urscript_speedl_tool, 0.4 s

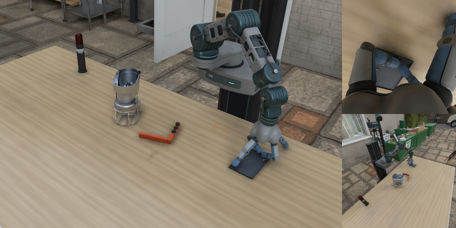R 364 889 1091, -1 100 0, 49 0 -87, 6, tips 0 -12 128, 124 0 138, 0 13 128, -124 0 138. Base. Camera 888, 2 54 84, 100 -3 0

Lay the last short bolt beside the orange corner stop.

speedl(in_tool([0.000, -0.003, 0.032, 0.00, 0.00, 0.00]), a=5)
rq_move(246)
set_thumb([0.000, 0.000, 0.000])
set_index([0.000, 0.000, 0.000])
set_middle([0.000, 0.000, 0.000])
set_ring([0.001, 0.000, 0.001])
set_base([0.000, 0.000, 0.000])
